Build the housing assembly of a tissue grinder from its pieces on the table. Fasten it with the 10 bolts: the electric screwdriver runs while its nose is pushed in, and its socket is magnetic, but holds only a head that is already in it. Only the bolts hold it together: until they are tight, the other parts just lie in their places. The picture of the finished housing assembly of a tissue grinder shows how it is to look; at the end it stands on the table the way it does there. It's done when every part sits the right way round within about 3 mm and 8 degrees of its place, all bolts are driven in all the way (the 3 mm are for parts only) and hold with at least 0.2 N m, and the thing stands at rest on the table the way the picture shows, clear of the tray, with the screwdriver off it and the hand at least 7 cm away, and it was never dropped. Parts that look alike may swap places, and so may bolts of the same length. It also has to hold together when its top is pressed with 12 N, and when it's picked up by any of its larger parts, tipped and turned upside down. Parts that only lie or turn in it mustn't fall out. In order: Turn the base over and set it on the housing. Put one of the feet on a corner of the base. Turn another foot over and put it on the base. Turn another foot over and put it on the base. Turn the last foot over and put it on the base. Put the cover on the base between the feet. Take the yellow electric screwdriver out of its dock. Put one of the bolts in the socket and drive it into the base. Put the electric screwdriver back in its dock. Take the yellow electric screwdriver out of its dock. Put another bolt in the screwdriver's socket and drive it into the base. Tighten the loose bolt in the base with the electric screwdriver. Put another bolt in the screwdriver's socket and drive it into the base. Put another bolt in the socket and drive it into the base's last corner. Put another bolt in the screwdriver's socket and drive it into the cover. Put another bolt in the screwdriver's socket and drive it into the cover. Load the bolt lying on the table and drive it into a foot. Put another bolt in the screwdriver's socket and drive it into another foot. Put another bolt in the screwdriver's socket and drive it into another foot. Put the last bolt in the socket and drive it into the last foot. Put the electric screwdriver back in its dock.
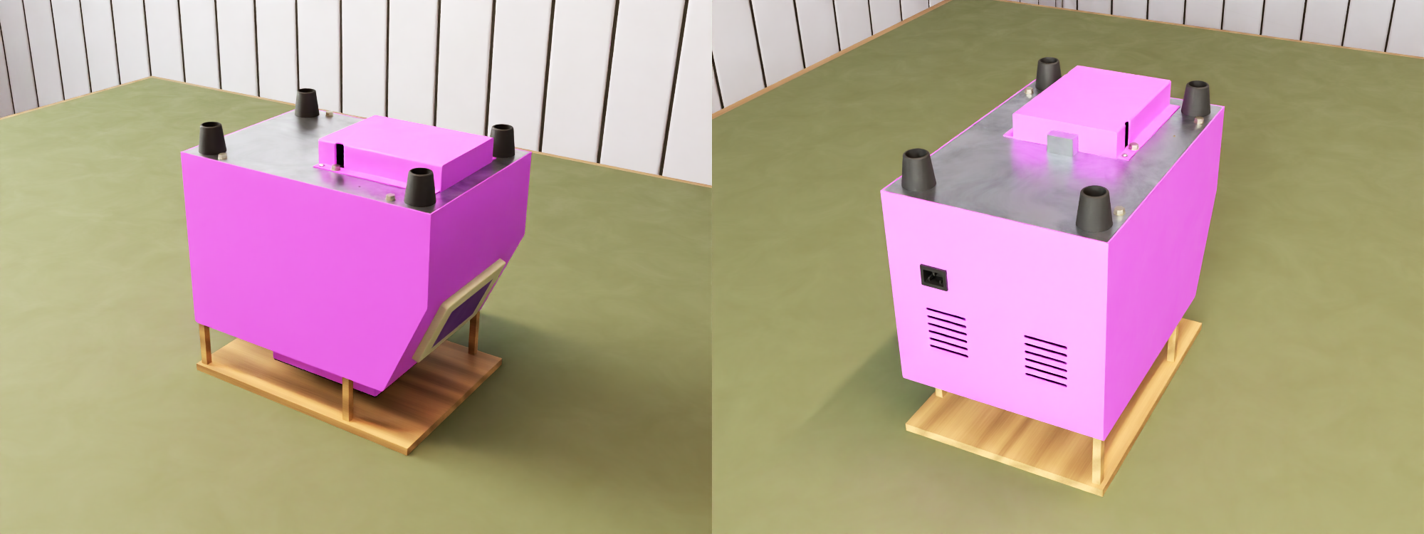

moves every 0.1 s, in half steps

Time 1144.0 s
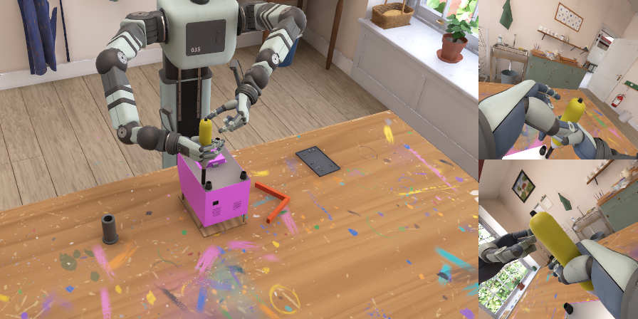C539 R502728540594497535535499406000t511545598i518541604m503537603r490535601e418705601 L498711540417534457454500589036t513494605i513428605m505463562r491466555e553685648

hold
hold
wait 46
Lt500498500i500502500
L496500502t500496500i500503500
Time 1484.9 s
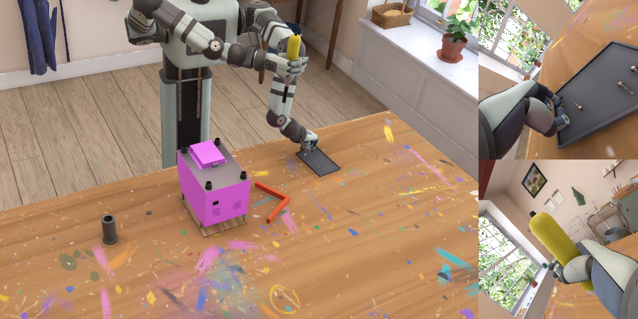C539 R560690594594498535535501406000t512546597i518539604m504534601r490535600e445664618 L585810641511599510428515432000t515469588i516452590m505464559r492466553e555708644

Li500499502m500500503
Lt500501501i500501499
Lt501498500i501504498m500500499r500500498
Lt500501502i500501500m500500501r500499500
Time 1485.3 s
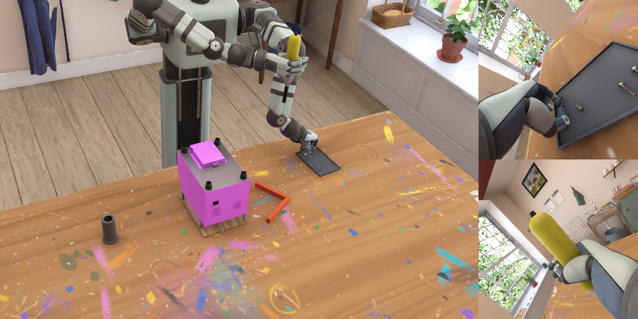C539 R560690594594498535535501406000t512546597i518539604m504534601r490535600e445664618 L585810641511599510428515432000t515470589i515451591m505464562r492466555e555708644

Lt500501502r500500501
Lr500500501
Lt500499500i500502499m500500499r500500499
Rr501498499 Lt501496499i501505498m500500497r500500497
Li501505498
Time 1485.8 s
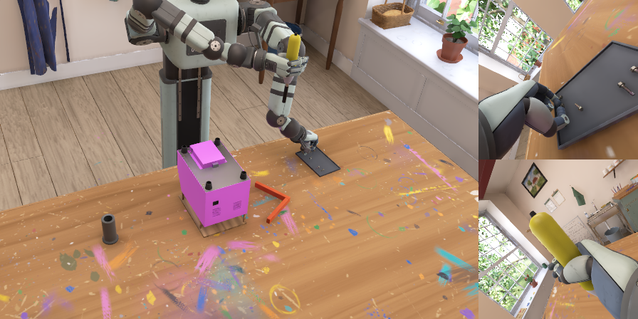C539 R560690594594498535535501406000t512546597i518539604m504534601r490535600e445664618 L585810641511599510428515432000t515468588i516453590m506464561r492466554e555708644

Lt501496499i501504498m500500497r500500498
Lm500500497r500500498
Rr500499500 Li500502499r500500498
Li500503499m500500497r500500498
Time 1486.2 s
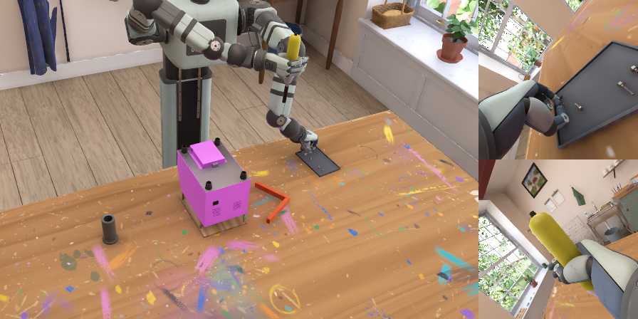C539 R560690594594498535535501406000t512546597i518539604m504534601r490535600e445664618 L585810641511599510428515432000t515467588i516455590m506464557r492466551e555708644

Lt500496499r500500498
Rr501497499 Lm500500497r500500498
Li501504498r500500498
Lm500499498r500499498
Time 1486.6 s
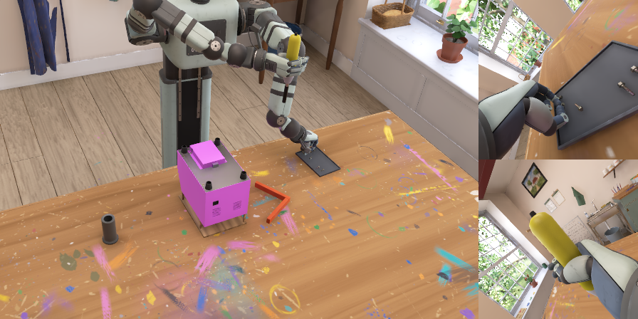C539 R560690594594498535535501406000t512546597i518539604m504534601r490535601e445664618 L585810641511599510428515432000t515466589i516455590m506464554r492466549e555708644

hold
Lm500499499
Lr500499499
hold
Lt501496499
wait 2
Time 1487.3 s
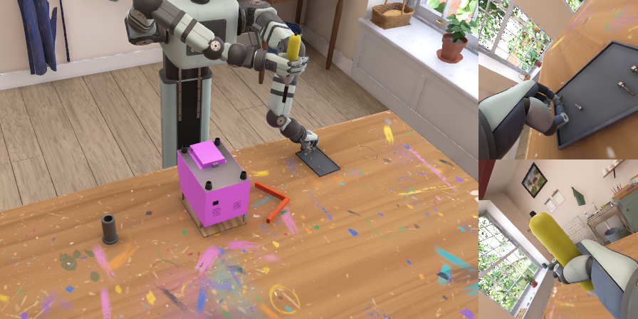C539 R560690594594498535535501406000t512546597i518539604m504534601r490535601e445664618 L585810641511599511428515432000t515466589i516455591m506463553r492464547e555708644

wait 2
Rr501497498
L498500504
Rr500498499
Rr500500499 Lt500498500i500503499
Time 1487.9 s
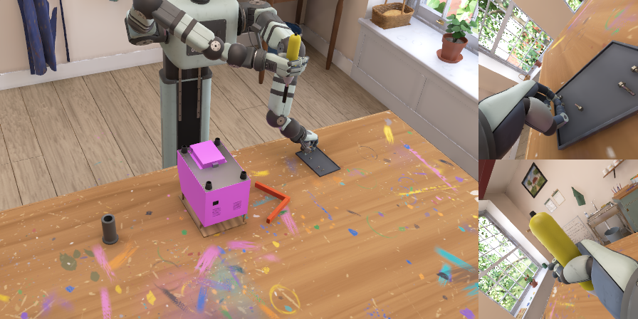C539 R560690594594498535535501406000t512546597i518539604m504534601r490535600e445664618 L585810641511599511428515432000t515466589i516455591m506463553r492464547e555708644

Rr500499500 Lm500500501r500500501
Lm500500502r500500502
Rr500499499 L498498504
Rr501497498 Lm500500502
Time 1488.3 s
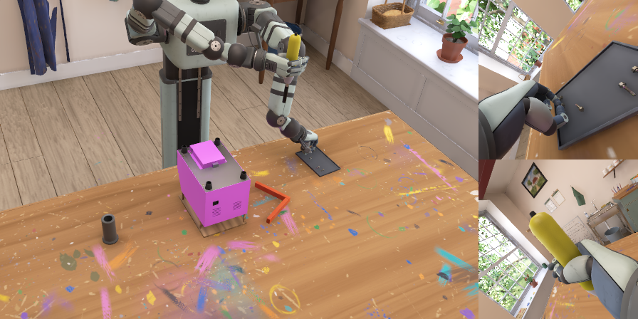C539 R560690594594498535535501406000t512546597i518539604m504534601r490535600e445664618 L585810641511599511428515432000t515466589i516455591m506463555r492464549e555708644

Lr500501501
Rr500499500 Lt501498499
L498496502
L498492502
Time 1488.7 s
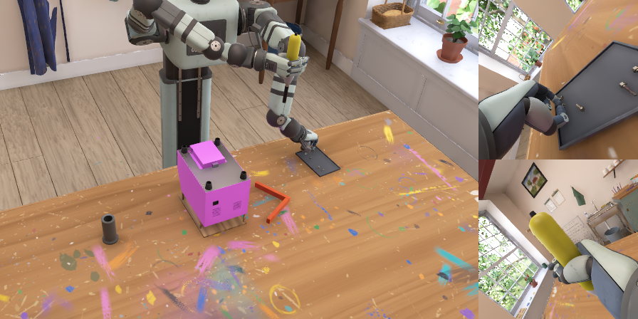C539 R560690594594498535535501406000t512546597i518539604m504534601r490535600e445664618 L585809641511599511428515432000t515466589i516455591m506463555r492465549e555707644

Rr501498499 L498488502t501497499i501504498
L498484502t501496499r500499499
L498480502t500495498i501505497m500500499
Rr500499499 L498474502m500500498r500499498
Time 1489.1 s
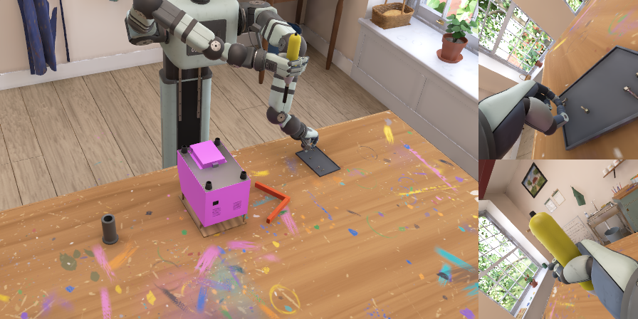C539 R560690594594498535535501406000t512546597i518539604m504534601r491535600e445664618 L585806641511599511428516432000t515466590i516455591m506463555r492464549e555705644

L498470502
L498480502m500500498
hold
hold
hold
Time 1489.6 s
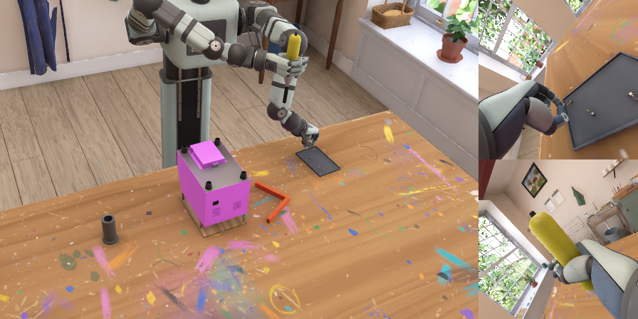C539 R560690594594498535535501406000t512546597i518539604m504534601r490535600e445664618 L585803641511599511428515432000t515466590i516455591m506463553r492464547e555701645

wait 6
Rr500500501
hold
Rr500499500
Rr501497498
hold
hold
Rr500499500
Rr499500500
hold
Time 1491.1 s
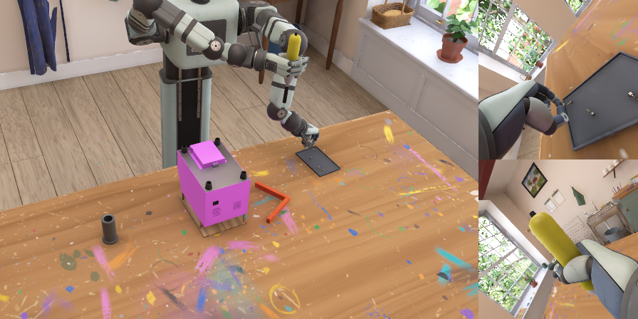C539 R560690594594498535535501406000t512546597i518539604m504534601r490536600e445664618 L585803641511599511428516432000t515466590i516455591m506463553r492464547e555701645

Rr500499499
Rr501498499
hold
hold
Rr500499500
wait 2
L498492502
Rr501498499 L498482502
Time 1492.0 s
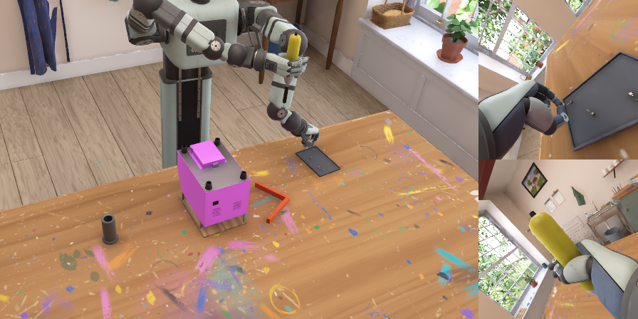C539 R560690594594498535535501406000t512546597i518539604m504534601r490536600e445664618 L585803641511599511428516432000t515466590i516455591m506463553r492464547e555701645

L498468502
L498456500500504500500
Rr500499499 L496452498500512500500
L496456498500520500500
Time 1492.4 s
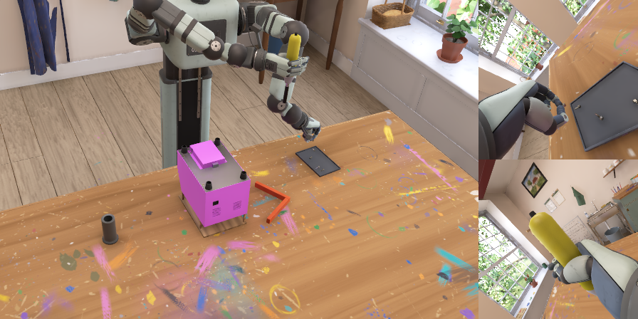C539 R560690594594498535535501406000t512546597i518539604m504534601r491536600e445664618 L585796641511599510426515434000t515466590i516455591m506463553r492464547e555693646

L496468498500528500500
L496482498500536500500
Rr500500501 L496492496500542498500
L496494496500544498500
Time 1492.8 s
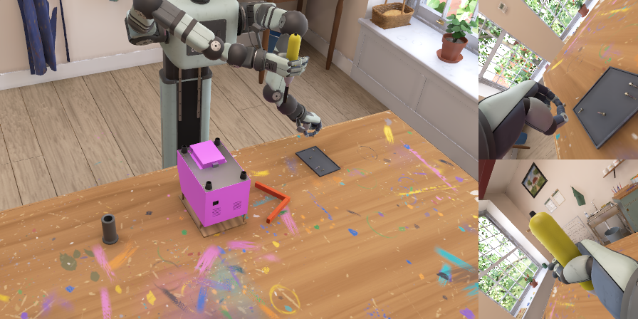C539 R560690594594498535535501406000t512546597i518539604m504534601r490536600e445664618 L584790640514599507411516457000t515466590i516455591m506463553r492464547e553687647

Rr500499500 L496494498500544500500
Rr500497498 L496492496500544500500
L496494496500542500500
Rr501498499 L496494496498542500500
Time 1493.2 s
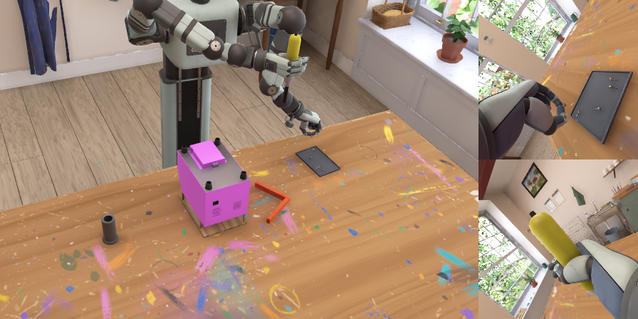C539 R560690594594498535535501406000t512546597i518539604m504534601r490536600e445664618 L584789638516599502402516488000t515466590i516455591m506463553r492464547e551683648

L496494498498544500500
L496494498500544500500e511492507
Rr500499500 L496494498500542500500
L496494496500542500500
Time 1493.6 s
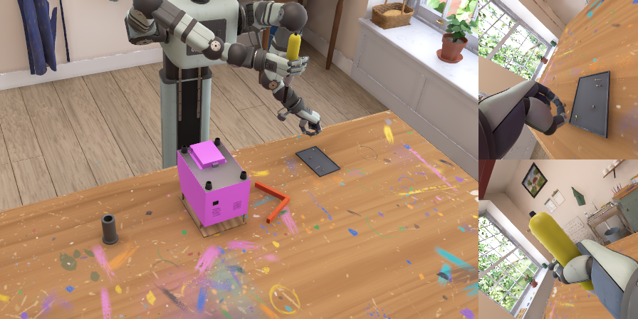C539 R560690594594498535535501406000t512546597i518539604m504534601r491536600e445664618 L583788637515599498403516516000t515466590i516455591m506463553r492464547e553681650

L496494496500542500500
L498494498500542500500
Rr501498499 L498494498498540500500
L496496498498536500500
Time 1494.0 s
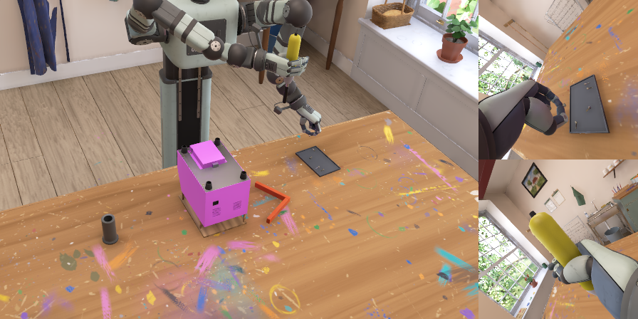C539 R560690594594498535535501406000t512546597i518539604m504534601r490536601e445664618 L583787636514599492414516548000t515466590i516455591m506463553r492464547e558678653

L496496498500532500500
Rr500499499 L498494498500526500500
L498496500500522500500
L496496500500522500500
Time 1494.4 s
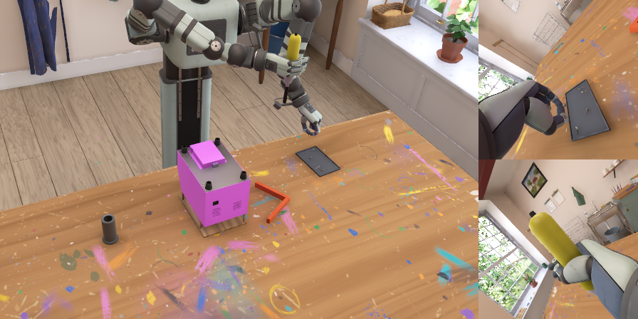C539 R560690594594498535535501406000t512546597i518539604m504534601r491536600e445664618 L582786635512599489426516565000t515466590i516455591m506463553r492464547e565676659

L496496498500522500500
L496496498500520500500
L496496500500520500500
L496496500500522500500
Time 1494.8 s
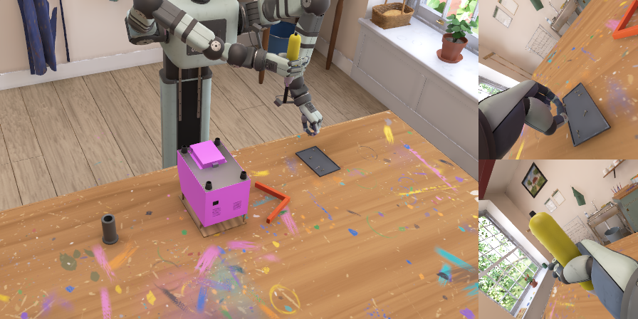C539 R560690594594498535535501406000t512546597i518539604m504534601r491536600e445664618 L582786635510599488437516576000t515466590i516455591m506463553r492464547e573674667

L498496498500522500500e543502548
L498498498500520502500
L498496498500520500500
L496496498500522500500
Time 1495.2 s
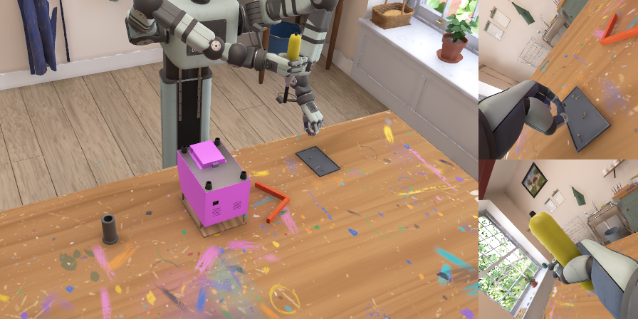C539 R560690594594498535535501406000t512546597i518539604m504534601r491536600e445664618 L582786634508599487449516584000t515466590i516455591m506463553r492464547e581674676

L496494498498522500500
L496494498498522500500t501495497
Rr499500500 L496496500500520500500
L496496498500520500500
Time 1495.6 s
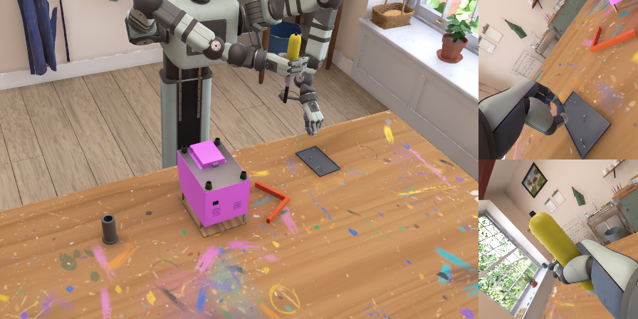C539 R560690594594498535535501406000t512546597i518539604m504534601r490536600e445664618 L582785633506599485463516591000t515466590i516455591m506463553r492464547e585675682

Rr500499500 L495494494499516506500
L495488488497512512500
Rr501498499 L492484485496506519500
L490480479493500525500
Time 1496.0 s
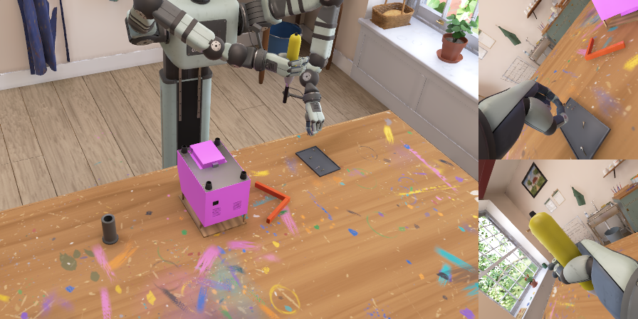C539 R560690594594498535535501406000t512546597i518539604m504534601r490537601e445664618 L581783631498599483470515594000t515466590i516455591m506463553r492464547e587675686

L489478475491496531500
Rr500499500 L489476473491494533500
L487476471493494533500
L487478473491496533500
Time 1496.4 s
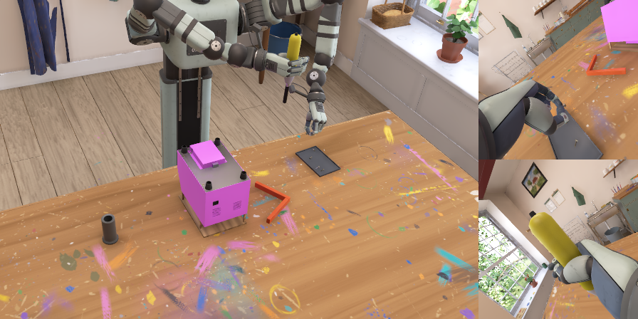C539 R560690594594498535535501406000t512546597i518539604m504534601r490536600e445664618 L578778624474594477463513592000t515466590i516455591m506463553r492464547e589675690

Rr501498499 L489478475491496531500
L489478475491494531500
L489480475491494529500
Rr500499500 L489482477491496527500
